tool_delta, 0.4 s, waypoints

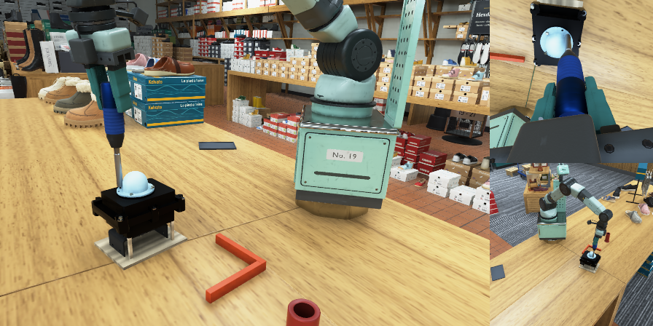R -228 102 608, 8 98 18, -90 0 43, 34. Camera 389, 1 32 95, 100 -4 0

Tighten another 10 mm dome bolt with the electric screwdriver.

R501500503500500500490
